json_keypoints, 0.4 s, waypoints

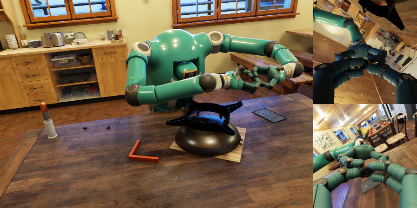R 526 107 292, 7 99 -10, 86 -12 -49, 16, tips 0 -16 128, 12 17 129, -12 17 130. L 529 101 291, -1 -100 0, 86 -1 -51, 4, tips 0 12 129, 12 -9 131, -12 -10 131. Base. Camera 1197 -618 614, -85 34 -41, 40 91 -8
{"right": {"points": [517.4, -12.2, 304.5, 510.7, 108.9, 301.0, 541.9, 104.7, 283.1], "thumb": [0.0, -16.2, 127.7], "index": [11.5, 17.1, 129.2], "middle": [-11.5, 17.1, 129.5]}, "left": {"points": [529.6, 221.2, 290.4, 539.0, 101.1, 284.5, 518.1, 101.3, 296.7], "thumb": [0.0, 11.8, 129.1], "index": [11.5, -8.9, 130.7], "middle": [-11.5, -10.1, 130.6]}, "base": [0.0, 0.0, 0.000]}

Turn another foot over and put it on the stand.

{"right": {"points": [517.7, -12.2, 304.5, 518.0, 108.0, 297.0, 535.3, 105.7, 287.1], "thumb": [0.0, -11.6, 127.2], "index": [11.5, 12.3, 128.8], "middle": [-11.5, 12.7, 129.6]}, "left": {"points": [529.4, 220.9, 290.4, 536.9, 100.9, 285.6, 519.7, 101.0, 295.7], "thumb": [0.0, 8.8, 127.6], "index": [11.5, -7.1, 129.8], "middle": [-11.5, -5.8, 128.4]}, "base": [-0.1, 0.2, 0.000]}
